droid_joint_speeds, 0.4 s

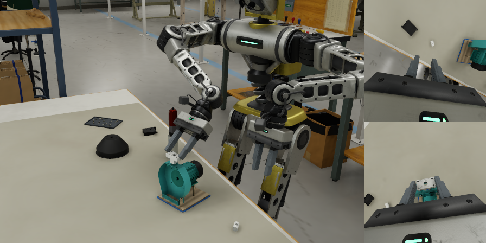R joints 94 -8 -119 79 46 -66 -76, 548 94 175, 76 2 -65, 7 -100 4, 47. L joints 81 70 -86 104 79 -76 35, 464 349 193, 21 0 -98, 0 -100 0, 30. Torso joints 439. Base. Camera 1278 920 724, -62 -68 -38, -74 67 1

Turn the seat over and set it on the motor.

[-0.13, -0.07, -0.05, -0.06, -0.24, -0.14, 0.05, 0.62, -0.01, 0.00, 0.00, 0.00, -0.01, 0.01, 0.00, 0.72, 0.004, 0.000, 0.000, 0.000]
